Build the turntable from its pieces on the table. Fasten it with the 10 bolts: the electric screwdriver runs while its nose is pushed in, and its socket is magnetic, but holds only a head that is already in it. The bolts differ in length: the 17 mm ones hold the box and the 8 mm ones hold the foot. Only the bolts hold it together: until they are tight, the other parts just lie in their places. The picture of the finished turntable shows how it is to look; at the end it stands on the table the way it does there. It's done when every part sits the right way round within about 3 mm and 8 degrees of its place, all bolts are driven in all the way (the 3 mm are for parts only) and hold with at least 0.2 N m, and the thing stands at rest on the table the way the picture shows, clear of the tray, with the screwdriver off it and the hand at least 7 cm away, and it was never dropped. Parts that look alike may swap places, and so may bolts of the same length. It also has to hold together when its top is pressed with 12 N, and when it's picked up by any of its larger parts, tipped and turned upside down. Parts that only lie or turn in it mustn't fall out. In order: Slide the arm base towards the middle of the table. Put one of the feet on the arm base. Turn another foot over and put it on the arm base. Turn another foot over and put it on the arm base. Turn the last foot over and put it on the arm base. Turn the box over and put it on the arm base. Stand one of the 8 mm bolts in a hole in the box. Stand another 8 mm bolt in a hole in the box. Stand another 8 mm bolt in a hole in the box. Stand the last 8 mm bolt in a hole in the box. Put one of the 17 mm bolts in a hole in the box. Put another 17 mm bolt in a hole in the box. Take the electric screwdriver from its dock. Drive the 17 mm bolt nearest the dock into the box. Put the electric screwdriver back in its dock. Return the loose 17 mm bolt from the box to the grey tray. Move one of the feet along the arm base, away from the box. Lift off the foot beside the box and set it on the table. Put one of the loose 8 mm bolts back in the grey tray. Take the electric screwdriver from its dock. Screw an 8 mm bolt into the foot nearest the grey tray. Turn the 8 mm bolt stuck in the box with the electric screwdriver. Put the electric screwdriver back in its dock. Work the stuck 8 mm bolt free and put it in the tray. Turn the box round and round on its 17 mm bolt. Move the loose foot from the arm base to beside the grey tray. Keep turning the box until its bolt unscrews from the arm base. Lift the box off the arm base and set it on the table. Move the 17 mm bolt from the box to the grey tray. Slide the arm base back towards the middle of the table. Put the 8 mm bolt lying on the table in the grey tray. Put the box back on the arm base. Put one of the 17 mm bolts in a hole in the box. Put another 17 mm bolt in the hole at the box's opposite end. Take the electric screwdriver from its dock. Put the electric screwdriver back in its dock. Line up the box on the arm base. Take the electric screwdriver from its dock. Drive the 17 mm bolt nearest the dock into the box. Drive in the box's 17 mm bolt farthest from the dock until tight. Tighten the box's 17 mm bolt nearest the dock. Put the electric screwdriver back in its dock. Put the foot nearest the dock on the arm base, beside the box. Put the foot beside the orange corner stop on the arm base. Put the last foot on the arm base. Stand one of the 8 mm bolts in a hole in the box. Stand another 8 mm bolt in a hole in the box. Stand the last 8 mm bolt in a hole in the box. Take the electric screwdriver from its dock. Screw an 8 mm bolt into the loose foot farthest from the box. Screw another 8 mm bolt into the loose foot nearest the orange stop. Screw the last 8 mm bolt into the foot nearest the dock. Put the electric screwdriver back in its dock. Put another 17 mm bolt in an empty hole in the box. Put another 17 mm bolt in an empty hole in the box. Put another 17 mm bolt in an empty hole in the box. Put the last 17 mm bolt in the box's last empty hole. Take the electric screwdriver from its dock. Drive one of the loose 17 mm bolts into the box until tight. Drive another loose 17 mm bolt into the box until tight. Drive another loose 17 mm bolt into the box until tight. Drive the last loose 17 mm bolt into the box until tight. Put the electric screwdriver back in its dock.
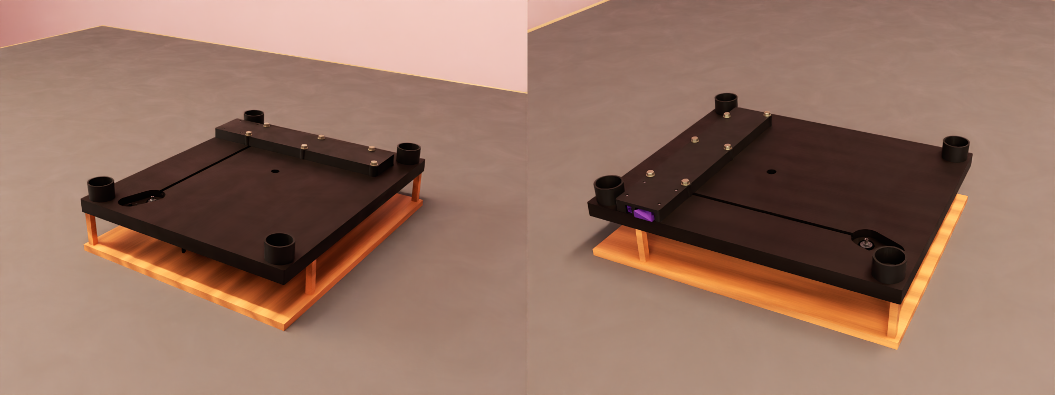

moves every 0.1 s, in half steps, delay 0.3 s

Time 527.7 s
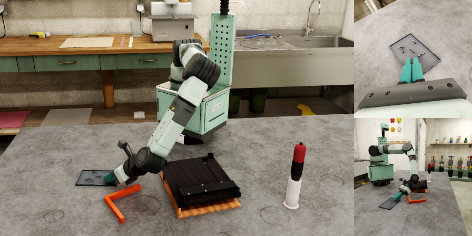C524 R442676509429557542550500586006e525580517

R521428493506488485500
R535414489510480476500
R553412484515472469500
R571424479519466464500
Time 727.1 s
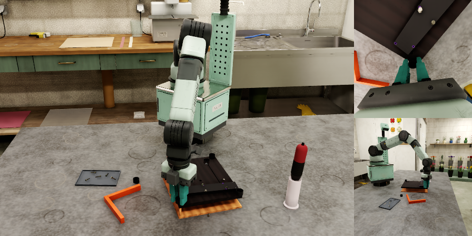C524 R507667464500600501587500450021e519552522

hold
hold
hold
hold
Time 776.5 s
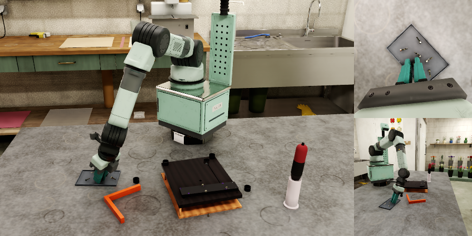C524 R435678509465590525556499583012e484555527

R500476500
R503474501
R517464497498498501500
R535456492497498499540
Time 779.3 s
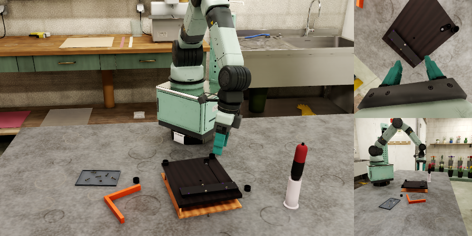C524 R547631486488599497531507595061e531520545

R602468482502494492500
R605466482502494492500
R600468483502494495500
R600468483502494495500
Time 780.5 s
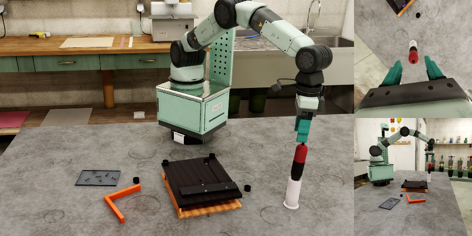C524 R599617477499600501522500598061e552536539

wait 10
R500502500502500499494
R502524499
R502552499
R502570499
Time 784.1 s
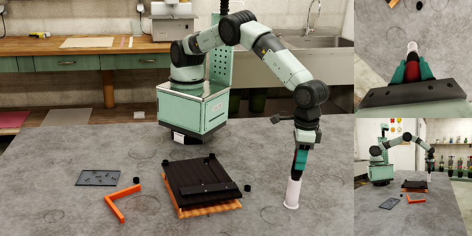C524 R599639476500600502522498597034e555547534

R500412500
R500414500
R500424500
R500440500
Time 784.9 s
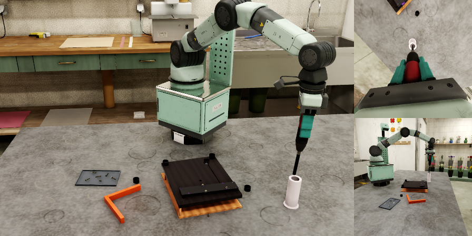C524 R599612476500600502522498597034e552535539

R500498500
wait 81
R501496502
R503490501
R496484500
R474484499500508500500
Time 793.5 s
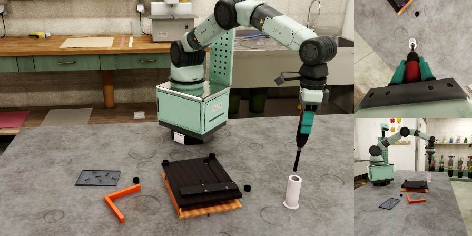C524 R599611476500600502522498597034e551535540

R448492497500518500500
R419504495498532501500
R402516493498544501500
R393520494497554499500
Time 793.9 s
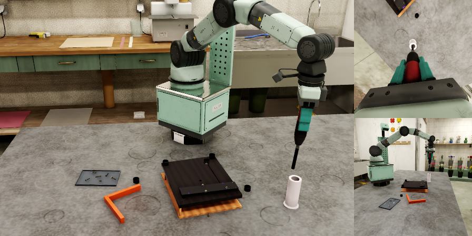C524 R594609476500600501528498596034e548532541

R394520495499560498500
R397518496499564498500e468472516
R392520496497566499500
R393522498497566499500
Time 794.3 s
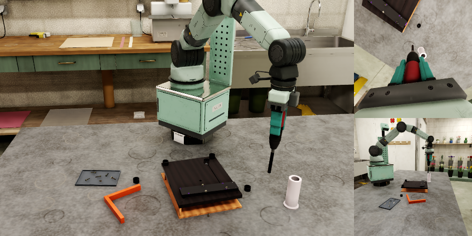C524 R571614475501600500565500576034e539524543

R391522497497564499500
R393522498499560498500
R399522500499554498500
R405524498500544500500
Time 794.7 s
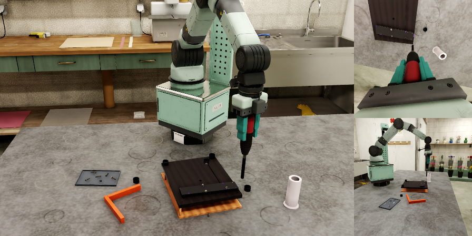C524 R551618474501600497590500544034e532520545

R423524498498532501500
R451526498500520500500
R471524498500510500500
R490514499
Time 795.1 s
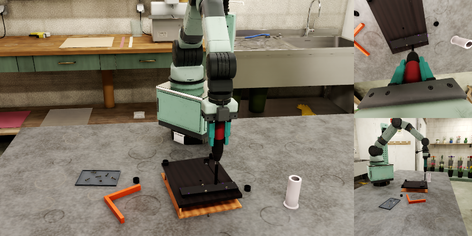C524 R532623474501600496599500513034e526519544

hold
R500498500
hold
hold
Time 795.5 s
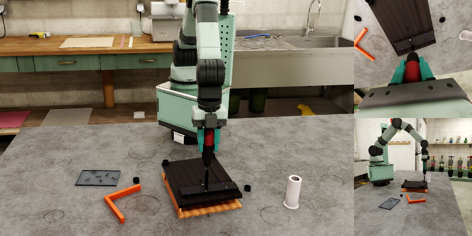C524 R529627474501600496600500508034e525521543

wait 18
R501498497
R499498494503500501500
R500502496
R499504498
R500506500
R500506500
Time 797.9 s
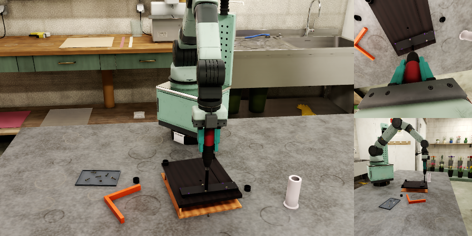C524 R529627473500600497600500508034e525522542

hold
hold
hold
hold
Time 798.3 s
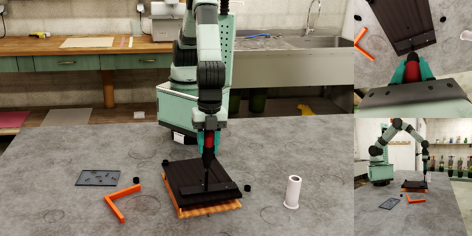C524 R529628473500600497600500508034e525522541

hold
hold
hold
hold
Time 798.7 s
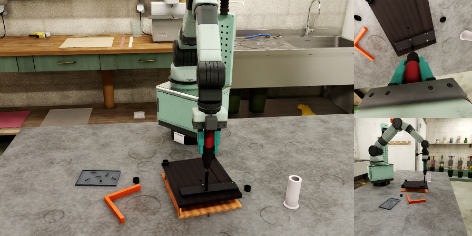C524 R529628473500600498600500508034e525522541

hold
hold
hold
hold
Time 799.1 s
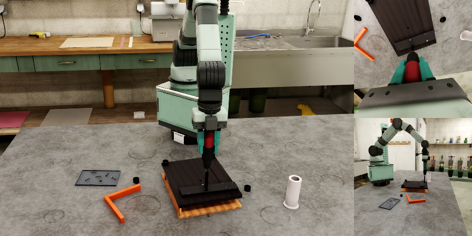C524 R529628473500600498600500508034e525522541

hold
hold
R500502500
R500506500
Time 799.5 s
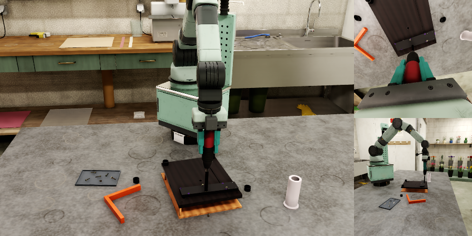C524 R529628473500600497600500508034e525522541

hold
R498506501
R498504501
R500500500
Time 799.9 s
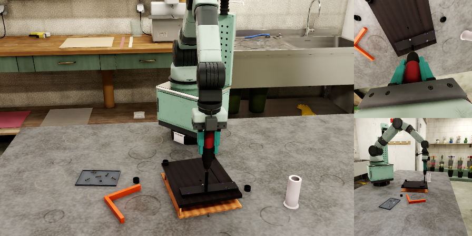C524 R529629473500600497600500508034e525523541

R500498500
hold
hold
hold
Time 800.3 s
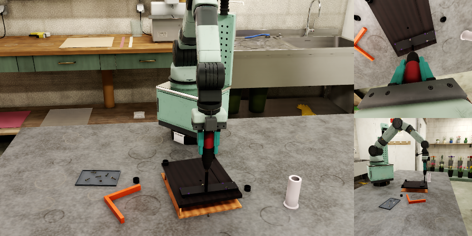C524 R529628473500600497600500508034e525522541

hold
hold
hold
hold
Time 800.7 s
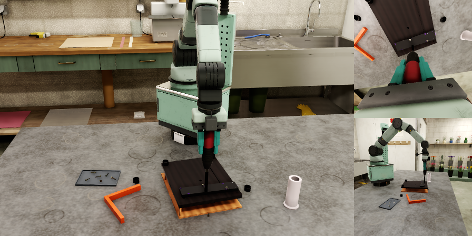C524 R528628473500600497600500508034e525522541

hold
hold
hold
hold
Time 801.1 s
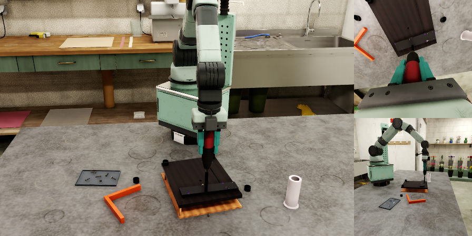C524 R528628473500600497600500508034e525522541

hold
hold
hold
hold
hold
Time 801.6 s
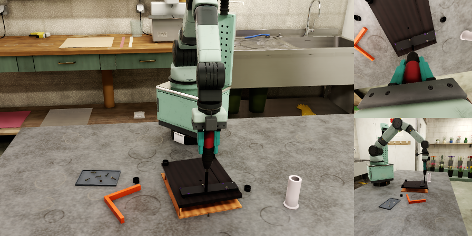C524 R528628473500600497600500508034e525522541

hold
hold
hold
hold
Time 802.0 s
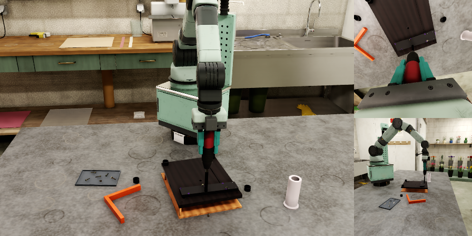C524 R528628473500600497600500508034e525522541

hold
hold
hold
hold
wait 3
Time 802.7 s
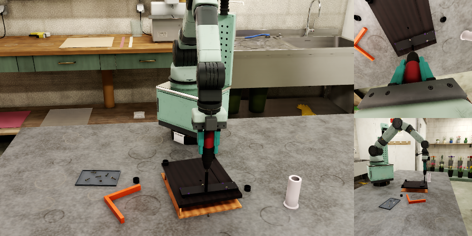C524 R528628473500600497600500508034e525522541

hold
hold
hold
hold
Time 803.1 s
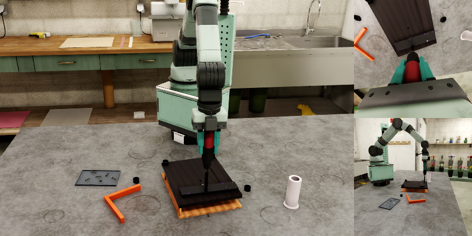C524 R528628473500600497600500508034e525522541

hold
hold
hold
hold
hold
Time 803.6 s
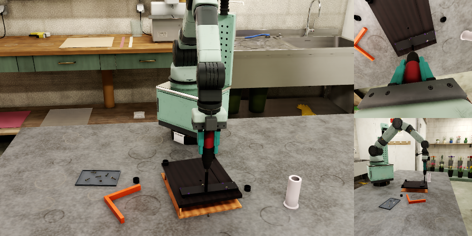C524 R528628473500600497600500508034e525522541

hold
hold
hold
hold
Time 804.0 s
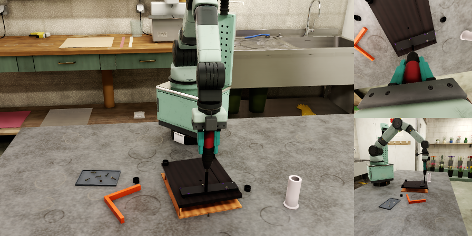C524 R528628473500600497600500508034e525522541

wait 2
R500498500
R500494500
R500490500
R500486500
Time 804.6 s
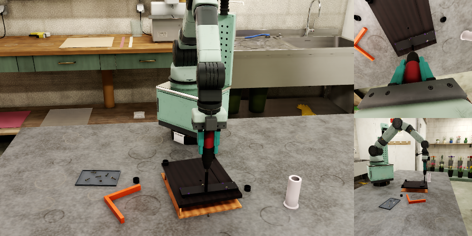C524 R528628473500600497600500508034e525522541

R500482500
R500480500
R492478509
R481476524
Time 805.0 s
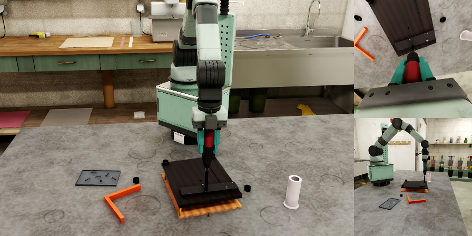C524 R528627473500600497600500508034e525521542

R465480547
R452488566
R441494579
R439496580500502500500
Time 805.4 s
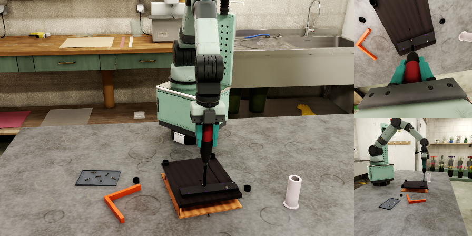C524 R525622478500600497600500508034e523517547

R437496584
R440494584500500500500
R438494585
R442496581500500500500
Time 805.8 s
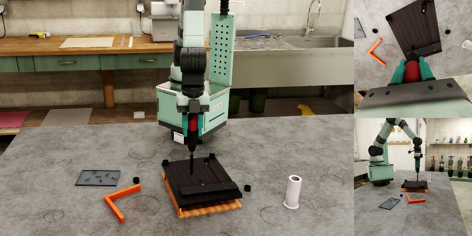C524 R514622492500600496600500507034e517508557

R444498575
R450502567
R466510549
R478518531
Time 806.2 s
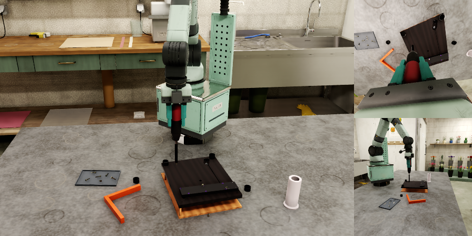C524 R502621509501600496600500508034e511502568

R491516512
hold
R500500500498500501500
hold
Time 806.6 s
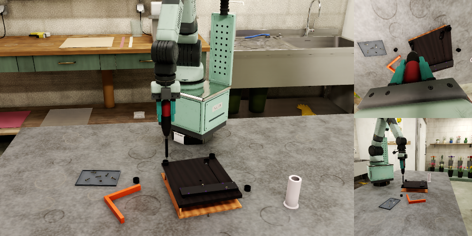C524 R495624518501600496600500508034e509502570

hold
hold
hold
hold
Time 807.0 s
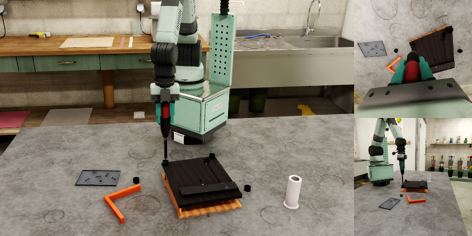C524 R495624518500600495600500508034e509502570

hold
hold
hold
hold
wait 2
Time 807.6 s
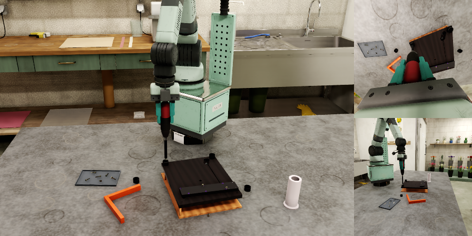C524 R495624518500600495600500508034e509502570

hold
hold
hold
hold
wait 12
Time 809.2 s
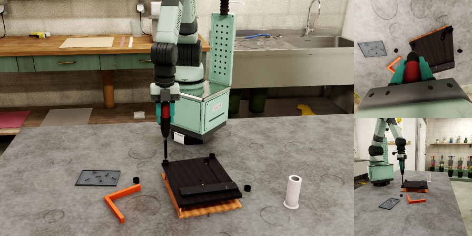C524 R495624518500600495600500508034e509502570

hold
hold
hold
hold
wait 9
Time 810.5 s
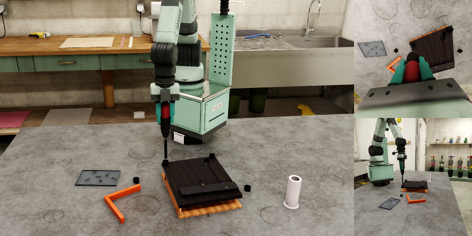C524 R495624518500600495600500508034e509502570

hold
hold
hold
hold
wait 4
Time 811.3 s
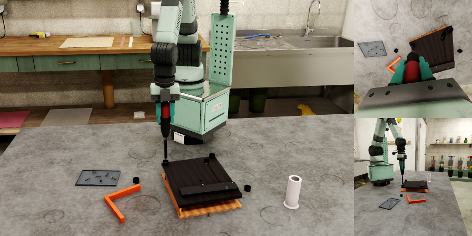C524 R495624518500600495600500508034e509502570

hold
hold
hold
hold
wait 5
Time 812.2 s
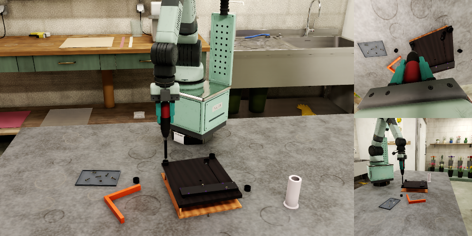C524 R495624518500600495600500508034e509502570

hold
hold
hold
hold
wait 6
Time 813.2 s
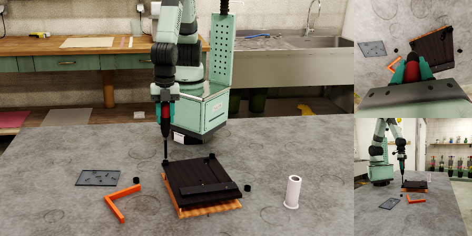C524 R495624518500600495600500508034e509502570

hold
hold
hold
hold
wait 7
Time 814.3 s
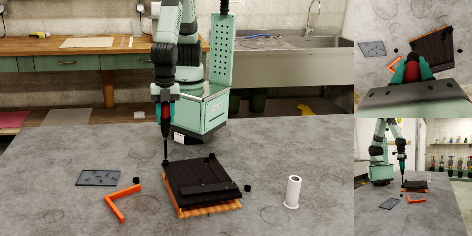C524 R495624518500600495600500508034e509502570

hold
hold
hold
hold
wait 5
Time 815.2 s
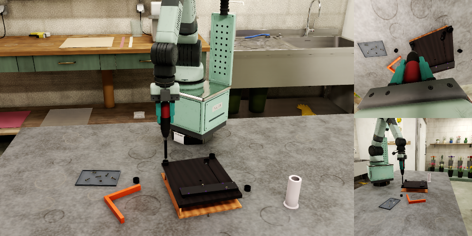C524 R495624518500600495600500508034e509502570

hold
hold
hold
hold
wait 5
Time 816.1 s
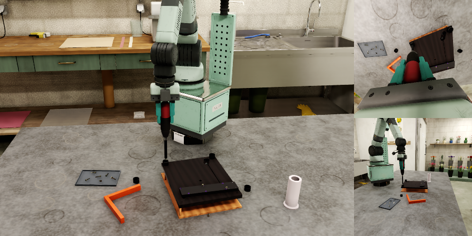C524 R495624518500600495600500508034e509502570

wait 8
R499500498
R499508498
R497518499502502499500
R497516499
R499510498
hold
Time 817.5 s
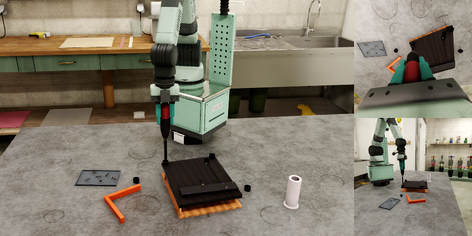C524 R495627518501600496600500507034e508503568

hold
hold
hold
hold
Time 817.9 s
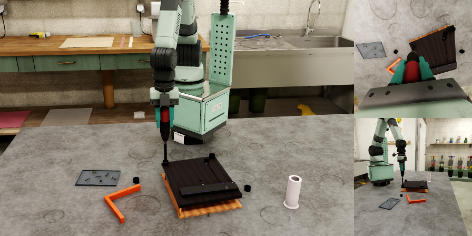C524 R495628518501600496600500507034e508503566

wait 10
R498498501
R497498502499500498500
hold
R498500501
R500504500
R500504500
R500502500
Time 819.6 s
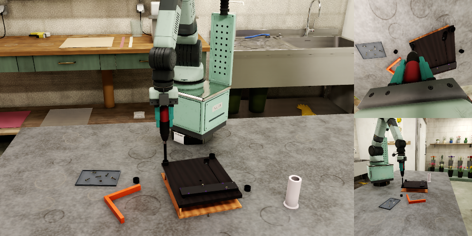C524 R494628518501600496600499507034e507503567

hold
hold
hold
hold
